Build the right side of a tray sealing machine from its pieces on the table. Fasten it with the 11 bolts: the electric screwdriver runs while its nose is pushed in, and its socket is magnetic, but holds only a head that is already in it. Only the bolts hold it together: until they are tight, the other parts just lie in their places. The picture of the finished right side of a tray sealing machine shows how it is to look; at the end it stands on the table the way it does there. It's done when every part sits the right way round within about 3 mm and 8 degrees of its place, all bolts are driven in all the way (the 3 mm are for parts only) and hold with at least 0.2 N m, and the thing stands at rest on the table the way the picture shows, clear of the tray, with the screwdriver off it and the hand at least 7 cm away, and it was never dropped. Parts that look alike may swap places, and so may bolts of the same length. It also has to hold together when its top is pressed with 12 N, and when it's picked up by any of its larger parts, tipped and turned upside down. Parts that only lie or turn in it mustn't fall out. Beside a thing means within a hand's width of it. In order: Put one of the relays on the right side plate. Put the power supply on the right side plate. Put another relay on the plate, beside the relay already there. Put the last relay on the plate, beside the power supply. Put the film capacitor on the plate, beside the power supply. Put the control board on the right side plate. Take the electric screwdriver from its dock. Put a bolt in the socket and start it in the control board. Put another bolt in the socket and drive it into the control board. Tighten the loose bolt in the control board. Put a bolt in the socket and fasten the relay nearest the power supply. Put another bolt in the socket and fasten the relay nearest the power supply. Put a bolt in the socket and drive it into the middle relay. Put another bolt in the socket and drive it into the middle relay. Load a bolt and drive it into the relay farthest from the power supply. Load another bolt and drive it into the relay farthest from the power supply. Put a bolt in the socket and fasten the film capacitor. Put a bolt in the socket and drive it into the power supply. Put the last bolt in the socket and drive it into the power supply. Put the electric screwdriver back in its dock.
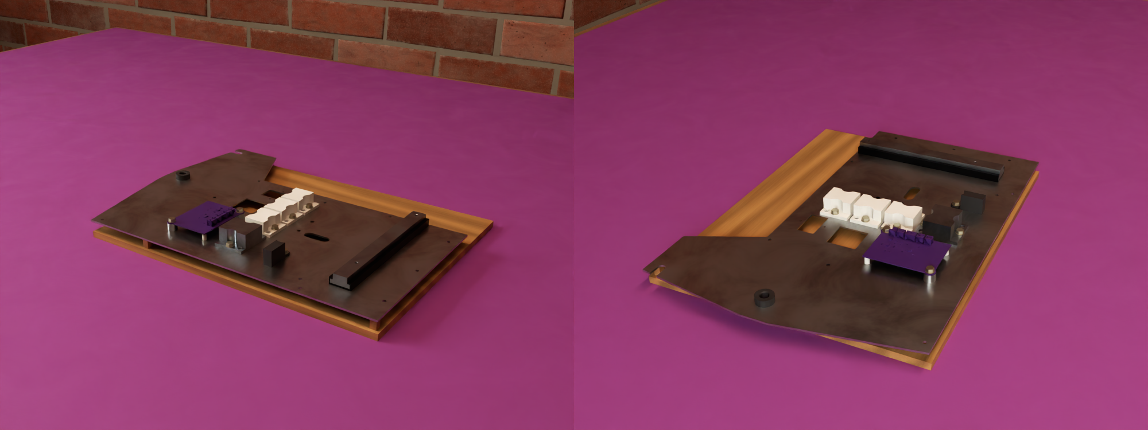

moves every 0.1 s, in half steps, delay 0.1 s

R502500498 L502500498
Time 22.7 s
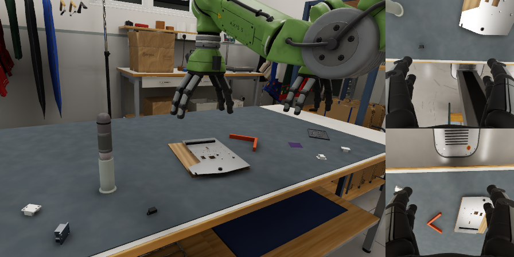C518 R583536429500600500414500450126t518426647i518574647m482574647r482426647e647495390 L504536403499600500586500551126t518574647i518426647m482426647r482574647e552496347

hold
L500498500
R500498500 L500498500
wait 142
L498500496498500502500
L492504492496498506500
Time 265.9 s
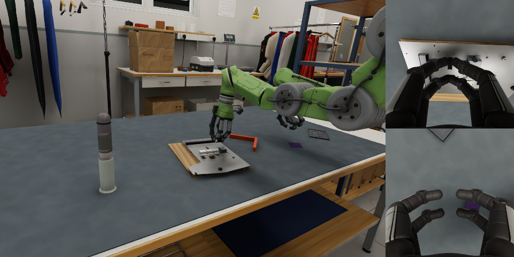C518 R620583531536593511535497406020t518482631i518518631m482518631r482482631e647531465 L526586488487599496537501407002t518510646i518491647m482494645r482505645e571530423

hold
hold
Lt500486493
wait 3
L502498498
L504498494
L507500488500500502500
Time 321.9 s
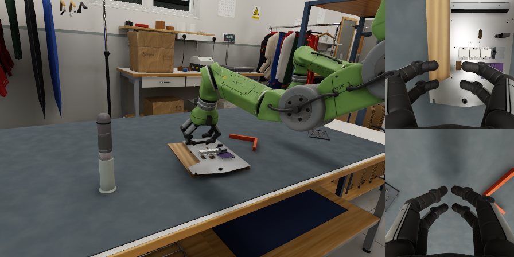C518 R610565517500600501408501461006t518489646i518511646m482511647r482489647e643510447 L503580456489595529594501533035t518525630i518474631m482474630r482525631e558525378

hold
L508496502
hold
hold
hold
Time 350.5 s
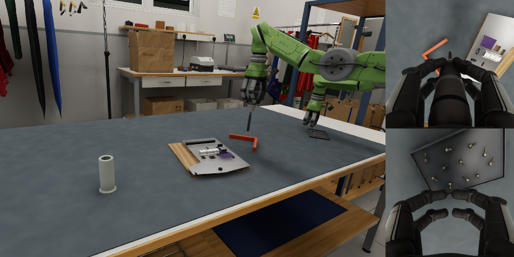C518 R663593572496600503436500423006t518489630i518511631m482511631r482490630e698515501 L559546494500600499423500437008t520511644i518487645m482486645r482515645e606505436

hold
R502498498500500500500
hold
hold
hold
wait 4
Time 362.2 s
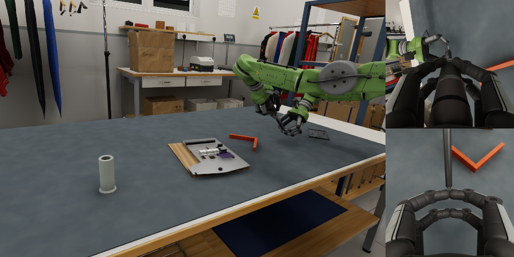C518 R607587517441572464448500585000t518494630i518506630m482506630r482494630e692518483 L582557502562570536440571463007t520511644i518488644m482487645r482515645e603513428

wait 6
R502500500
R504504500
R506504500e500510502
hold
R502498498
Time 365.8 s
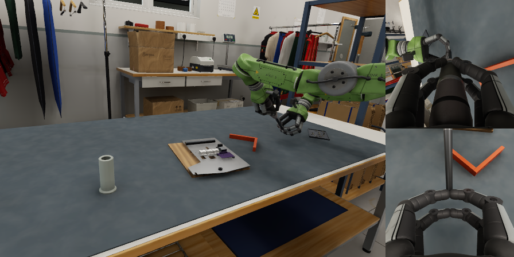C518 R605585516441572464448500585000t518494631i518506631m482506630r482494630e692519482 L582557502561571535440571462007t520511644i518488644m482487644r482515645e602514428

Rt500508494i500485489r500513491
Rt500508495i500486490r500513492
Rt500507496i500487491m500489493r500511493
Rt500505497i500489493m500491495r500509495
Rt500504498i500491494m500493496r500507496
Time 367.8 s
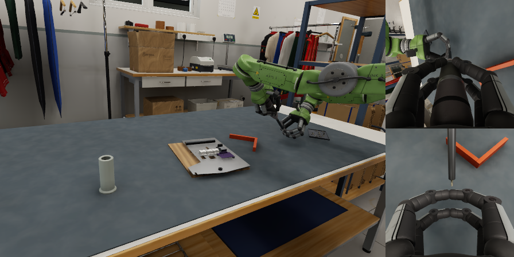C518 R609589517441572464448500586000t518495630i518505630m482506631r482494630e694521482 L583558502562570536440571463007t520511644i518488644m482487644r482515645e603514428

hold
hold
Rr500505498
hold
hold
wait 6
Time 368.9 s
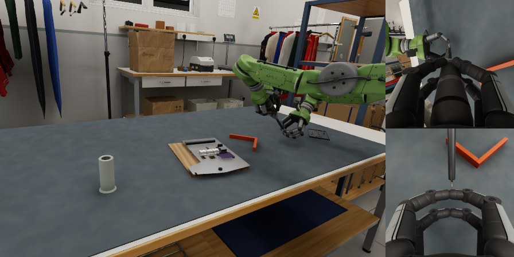C518 R609589517441572464448500585000t518495630i518505630m482506631r482494631e694521482 L583558502562570535440571463007t520511644i518488644m482487644r482515645e603514428

R506496500i500498498m500496497r500504497
R510494504t500499499i500501499m500499498r500501498
R523492511496506496500t500495500i500505500m500503500r500496499 L500494496498502502500
R541490520489516486500t500494501i500506501m500505501r500495500 L494492490496502506500
R559492529483528477500 L481488479494500510500
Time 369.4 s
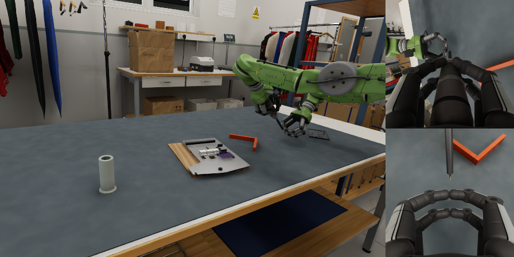C518 R613588519442573464451503587000t518492630i518507630m482508630r482492630e695521482 L582557502561571534440570462007t520511644i518488644m482487644r482515645e602514428

R574496537476544465500m500502500e520494503 L468482465493500514500
R580498541474556457500 L460478456491500518500
R582502540472566453500e516488505 L452476450487500523500
R584502540472572451500e514490505 L446476446485500525500
R582500540476574451500 L444480446485500527500
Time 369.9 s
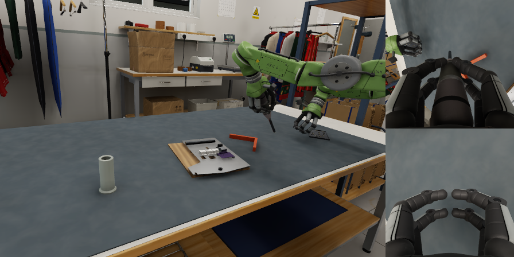C518 R635588531456586473513536592006t518489631i518511631m482511631r482489631e702517483 L569553489547584526428554456007t520511644i518488644m482487644r482515645e601508425

R578500545480576453500e508492510 L444484448485500527500e494478492
R574502547484578457500 L448484450485500525500e496474494
R574502547486580459500e505496514 L448484450485500525500e498474494
R570502547490582460500 L450488452485500527500
R568504549494584462500 L450490450485500527500
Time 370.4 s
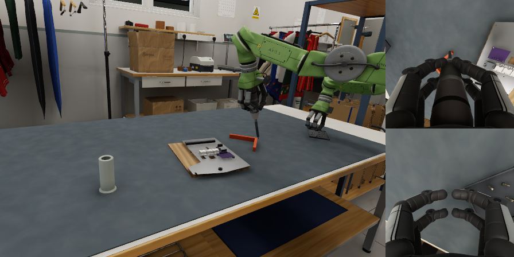C518 R656589544476596483582529549006t518489631i518511631m482511631r482489631e704515486 L554550476525596514419529450007t520511644i518488644m482487644r482515645e601503423

R568502553498584464500e499500520 L450488448485500527500
R564504551503580468500 L452494450485500525500e500502494
R556508546505572472500e497502520 L456500454487500523500
R544504538505556478500 L464504462489500521500e502514496
R533506521503538486500 L479518473491500514500
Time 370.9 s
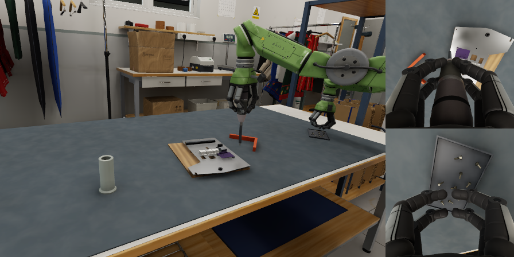C518 R671591556494600493599505488006t518489631i518511631m482511631r482489631e704514490 L541550463506600503415506448007t520511644i518488644m482487644r482515645e601505421

R519498513506520492500 L487514487
R508500504504508496500 L498516492498500504500
L500508496t498485492
L504504498
hold
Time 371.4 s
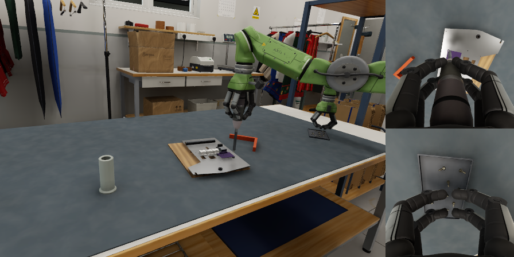C518 R674592559498600496597501474006t518489631i518511631m482511631r482489631e704514491 L538554461501600499415500448007t520511644i518488644m482487644r482515645e602510420

R502500500
L502494500
hold
hold
hold
R502498498
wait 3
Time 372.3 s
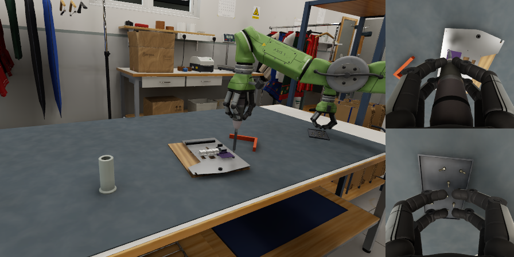C518 R674592559498600496597501474006t518489631i518511631m482511631r482489631e704514491 L539554461500600499415500448007t520511644i518488644m482487644r482515645e602510420

hold
hold
hold
hold
hold
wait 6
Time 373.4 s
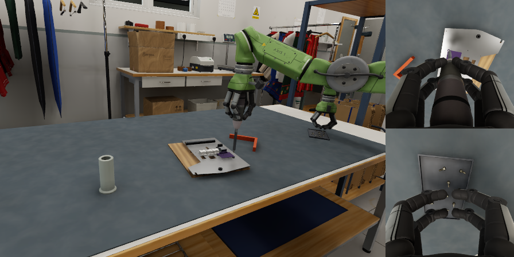C518 R674592559498600496597501474006t518489631i518511631m482511631r482489631e704514491 L539554461500600499415500448007t520511644i518488644m482487644r482515645e602510420

hold
hold
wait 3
L502502500
L502508502
L502510504
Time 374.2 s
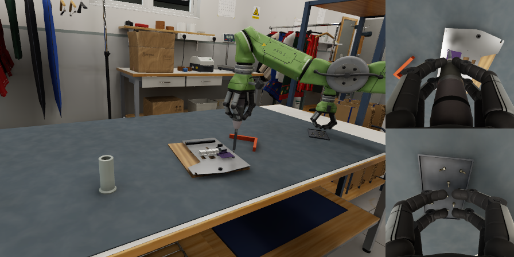C518 R674592559498600496597501474006t518489631i518511631m482511631r482489631e704514491 L538555461500600500415500448007t520511644i518488644m482487644r482515645e602510420

L502510504
L504508504
L504504502
hold
hold
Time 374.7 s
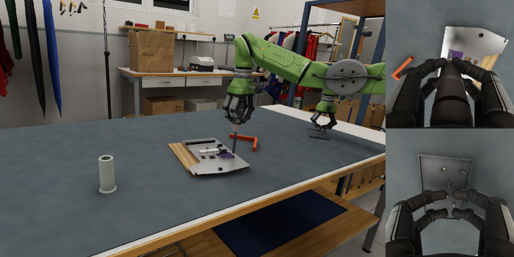C518 R674592559498600496597501474006t518489631i518511631m482511631r482489631e704514491 L539558462501600499415500448007t520511644i518488644m482487644r482515645e602512421

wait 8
L502498498
hold
L500500498
L500500498
hold
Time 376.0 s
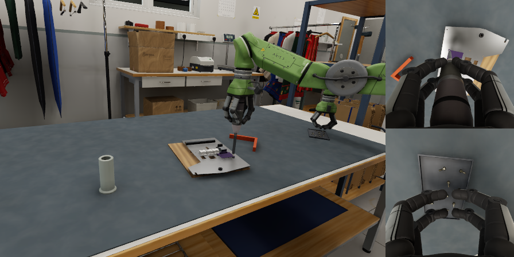C518 R674592559498600496597501474006t518489631i518511631m482511631r482489631e704514491 L538558462500600500415500448007t520511644i518488644m482487644r482515645e602512421

L502502498
hold
hold
hold
hold
hold
hold
hold
hold
hold
L502500498
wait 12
L500498498
hold
hold
hold
hold
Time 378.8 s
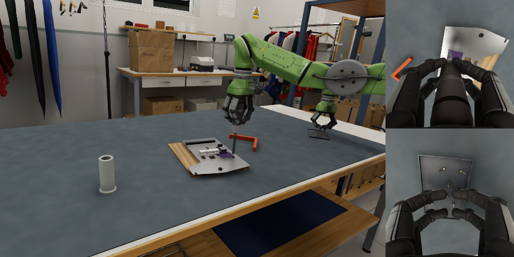C518 R674592559498600496597501474006t518489631i518511631m482511631r482489631e704514491 L538558462501600500415500448007t520511644i518488644m482487644r482515645e602512421

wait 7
L502496500
L502494500
L504494498
L506496496
hold
L504498498
L502500500
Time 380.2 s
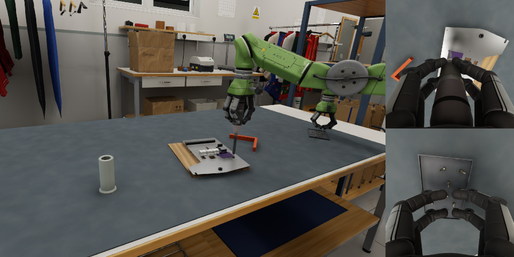C518 R674592559498600496597501474006t518489631i518511631m482511631r482489631e704514491 L539558462500600500415500448007t520511644i518488644m482487644r482515645e602512420

L502502500
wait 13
L502500498
L502496500
L502494500
hold
L502496498
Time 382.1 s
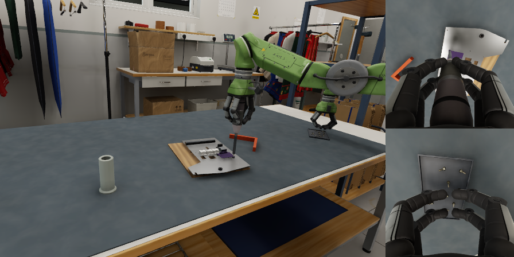C518 R674592559498600496597501474006t518489631i518511631m482511631r482489631e704514491 L539559462501600499415500448007t520511644i518488644m482487644r482515645e602512421

hold
L502496498
L502496498
hold
L504496498
hold
L504496500
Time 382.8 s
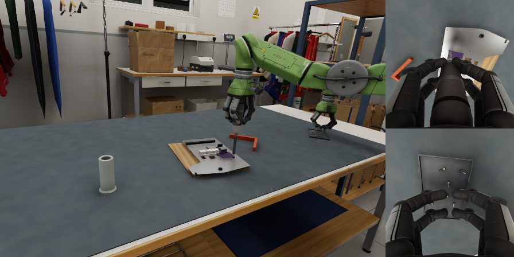C518 R674592559498600496597501474006t518489631i518511631m482511631r482489631e704514491 L539559462500600499415500448007t520511644i518488644m482487644r482515645e602512420

L502496500
hold
hold
L502498498
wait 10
L502498500
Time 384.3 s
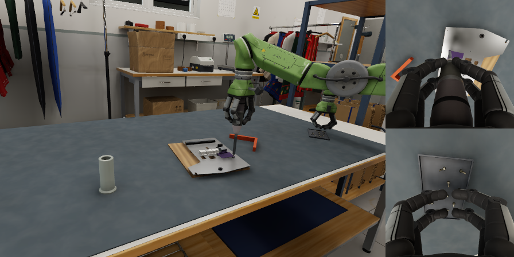C518 R674592559498600496597501474006t518489631i518511631m482511631r482489631e704514491 L539559462500600499415500448007t520511644i518488644m482487644r482515645e603513420

L504500500
L504500500
hold
L504498496
hold
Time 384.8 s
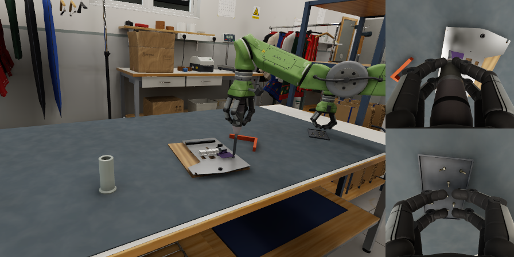C518 R674592559498600496597501474006t518489631i518511631m482511631r482489631e704514491 L539560462500600499415500448007t520511644i518488644m482487644r482515645e603513420

hold
L504498500
hold
L502496500
L500496500
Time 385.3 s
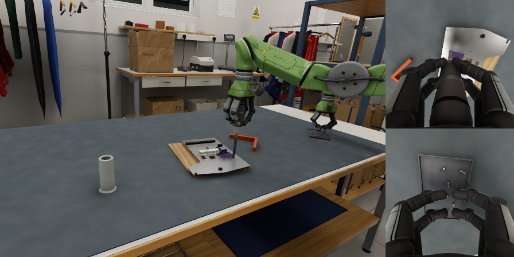C518 R674592559498600496597501474006t518489631i518511631m482511631r482489631e704514491 L539560462500600500415500448006t520511644i518488644m482487644r482515645e603513420

L498498500
L500496498
L500496496
L502496496
L504496498500500500500
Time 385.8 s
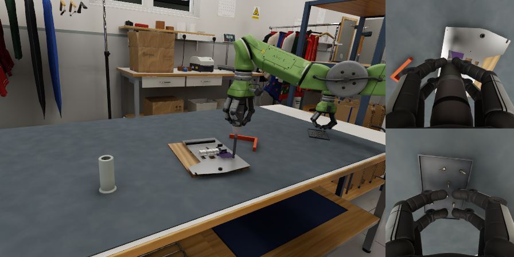C518 R674592559498600496597501474006t518489631i518511631m482511631r482489631e704514491 L539560462501600500415500448006t520511644i518488644m482487644r482515645e602513420

hold
L504498500
hold
L502498500
hold
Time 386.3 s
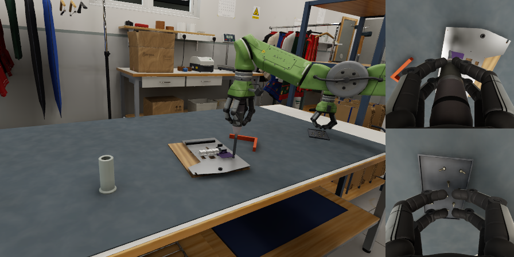C518 R674592559498600496597501474006t518489631i518511631m482511631r482489631e704514491 L539560462500600499415500448006t520511644i518488644m482487644r482515645e603513420

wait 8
L502500498
hold
L502502498
L500506498
L500508498
L502508498
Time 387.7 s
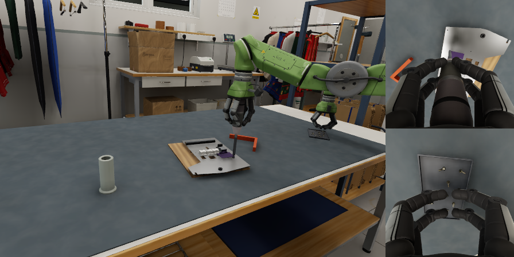C518 R674592559498600496597501474006t518489631i518511631m482511631r482489631e704514492 L539560462501600499415500448006t520510644i518488644m482487644r482515645e602513421

L502508498
hold
hold
hold
hold
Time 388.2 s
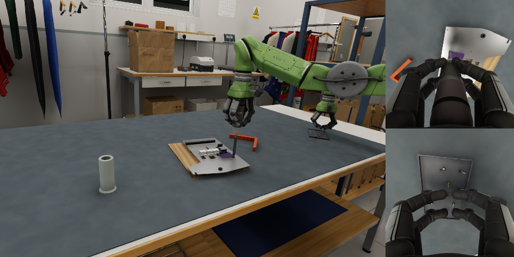C518 R674592559498600496597501474006t518489631i518511631m482511631r482489631e704514492 L539561462501600499415500448006t520510644i518488644m482487644r482515645e602513421

hold
hold
hold
hold
hold
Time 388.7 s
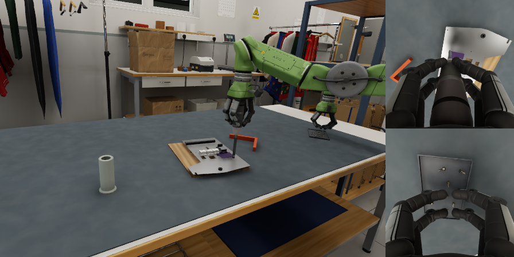C518 R674592559498600496597501474006t518489631i518511631m482511631r482489631e704514492 L539561462501600499415500448006t520510644i518488644m482487644r482515645e602513421

L502504498
L502500498
L502498498
L502498498
L502498498
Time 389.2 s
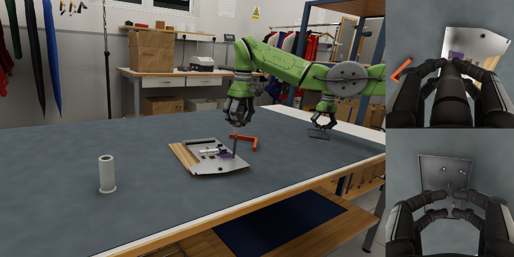C518 R674592559498600496597501474006t518489631i518511631m482511631r482489631e704514492 L539560462501600499415500448006t520510644i518488644m482487644r482515645e602513421

L502498498
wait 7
L502496498
L502488498
L502478498
L502468500
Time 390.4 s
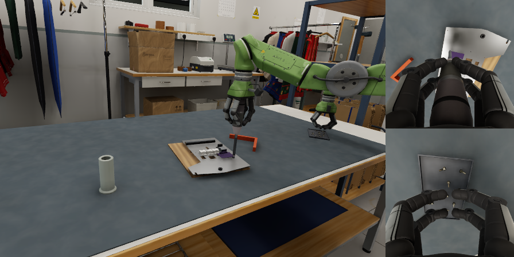C518 R674592559498600496597501474006t518489631i518511631m482511631r482489631e704514491 L539559462501600499415500448006t520510644i518488644m482487644r482515645e602513420

L504470500
L504480498
hold
hold
hold
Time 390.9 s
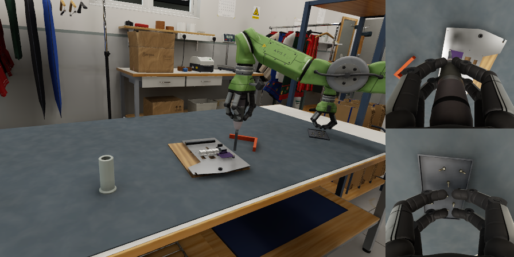C518 R674592559498600496597501474006t518489631i518511631m482511631r482489631e704514491 L539555462501600499415500448006t520510644i518488644m482487644r482515645e602510421

hold
hold
R502500498
R502504498500498500500
R502512498500496500500
R502520498500494500500
